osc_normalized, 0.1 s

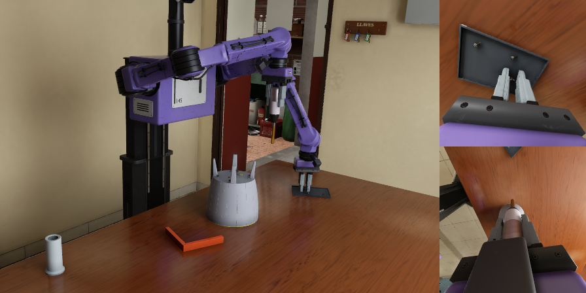R 498 35 377, 1 -1 -100, 100 2 1, 35. L 537 246 15, 0 0 -100, -75 -66 0, 17. Base. Camera 1288 -1297 619, -59 77 -26, 79 62 4

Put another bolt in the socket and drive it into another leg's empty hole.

[0.000, 0.000, 0.000, 0.000, 0.000, 0.000, 0.47, 0.002, 0.000, 0.006, 0.000, 0.000, 0.000, 0.63, 0.000, 0.000, 0.000]
